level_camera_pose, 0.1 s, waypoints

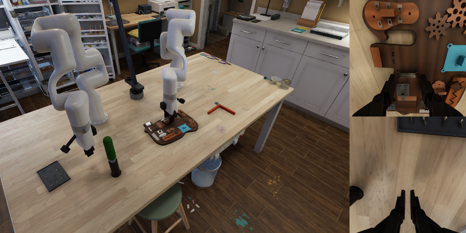R -402 756 652, -2 100 -5, -78 2 63, 10. L -15 775 949, -1 100 0, 58 0 -82, 50. Camera 826, 2 63 78, 100 -2 0
R400689413498600495422502563010 L496694487499600500558500418050

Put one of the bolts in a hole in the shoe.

R387689408498600495420502560010 L496694488499600500558500418039
